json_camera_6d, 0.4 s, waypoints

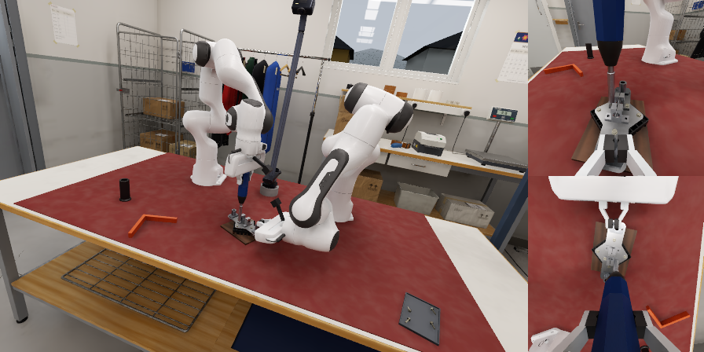R -74 13 959, -13 93 34, -52 23 -82, 34. L -8 177 969, -83 -11 55, 55 -22 80, 3. Camera 576, 13 -93 -35
{"right": {"position": [-0.074, 0.013, 0.959], "rotation": [0.842, 0.287, -0.458, -0.524, 0.228, -0.820], "gripper": 0.034}, "left": {"position": [-0.008, 0.177, 0.969], "rotation": [-0.037, -0.969, -0.244, 0.554, -0.223, 0.802], "gripper": 0.003}}

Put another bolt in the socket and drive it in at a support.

{"right": {"position": [-0.075, 0.018, 0.961], "rotation": [0.845, 0.285, -0.452, -0.518, 0.235, -0.822], "gripper": 0.024}, "left": {"position": [-0.009, 0.179, 0.969], "rotation": [-0.040, -0.969, -0.244, 0.554, -0.225, 0.802], "gripper": 0.007}}
